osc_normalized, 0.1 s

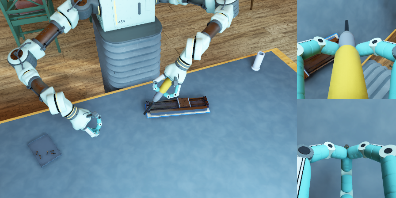R 508 -300 53, 14 52 -84, 50 -78 -39, 0, tips 0 -8 133, 7 4 133, -7 4 133. L 518 -3 202, -7 -51 -86, -2 -86 51, 24, tips 0 23 132, 20 -8 133, -12 -10 132. Base. Camera 1218 -331 986, -63 24 -73, 36 93 0

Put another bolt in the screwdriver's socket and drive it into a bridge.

[0.018, 0.131, -0.005, 0.065, -0.069, 0.054, 1.00, 0.000, 0.000, 0.000, 0.000, 0.000, 0.000, 0.000, 0.000, 0.000, 0.056, -0.007, -0.022, -0.114, -0.004, -0.064, 0.87, 0.000, 0.000, 0.000, -0.005, -0.012, -0.003, -0.008, 0.002, 0.001, 0.000, 0.000, 0.000]
